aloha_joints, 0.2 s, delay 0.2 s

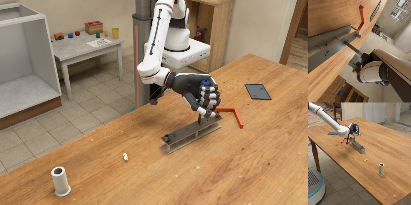R joints 56 51 77 -69 -89 -11, 690 -467 160, 96 -22 -18, 20 97 -14, 0, tips 49 92 145, 29 60 90, 8 56 92, -14 51 85, -31 49 81. Torso joints 448. Base. Camera 1114 -1167 717, -61 57 -55, 68 73 1
[0.978, 0.882, 1.351, -1.205, -1.552, -0.184, 0.00, 0.049, 0.092, 0.145, 0.029, 0.060, 0.090, 0.008, 0.056, 0.092, -0.014, 0.051, 0.085, -0.031, 0.049, 0.081, 0.448, 0.000, 0.000, 0.000]

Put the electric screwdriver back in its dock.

[0.978, 0.941, 1.231, -1.240, -1.665, -0.087, 0.00, 0.049, 0.092, 0.146, 0.028, 0.061, 0.087, 0.008, 0.066, 0.086, -0.015, 0.060, 0.078, -0.032, 0.056, 0.073, 0.448, 0.000, 0.000, 0.000]
